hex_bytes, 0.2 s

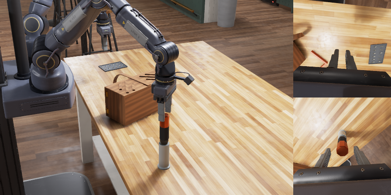R 59 687 1288, 0 100 0, -36 0 -93, 62. L -223 702 2043, 1 100 0, -34 0 94, 17. Base. Camera 1673, 0 44 90, 100 1 0

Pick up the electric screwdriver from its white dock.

81180792E8017F583470A800800800800800800D7B800800800
